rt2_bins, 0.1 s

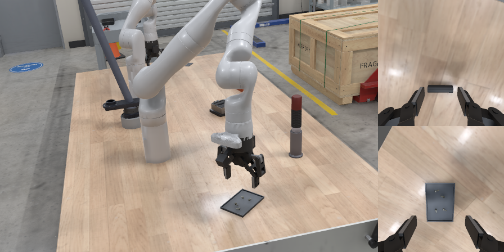R 259 -694 82, 0 0 -100, -62 78 0, 85. L 185 722 35, 0 0 -100, 96 28 0, 62. Camera -45 -1741 753, 14 90 -41, 98 -20 -9

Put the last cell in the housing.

0 128 128 128 128 128 128 0 128 128 128 128 128 128 70
